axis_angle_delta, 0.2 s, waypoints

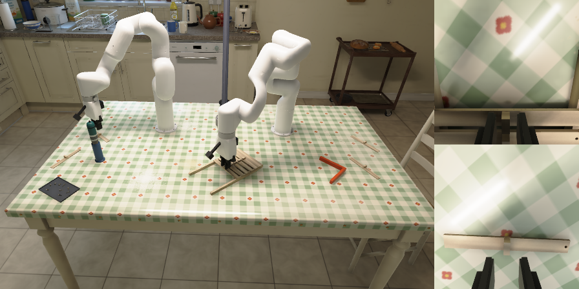R 159 -678 75, 0 0 -100, -60 -80 0, 24. L 434 15 55, 0 0 -100, -76 -65 0, 20. Camera 1507 12 891, -82 -3 -57, -4 100 1

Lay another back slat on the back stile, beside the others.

right position: 0.0 0.0 -0.1; rotation: -0.01 0.36 0.93 0.4
left position: 0.0 0.0 2.0
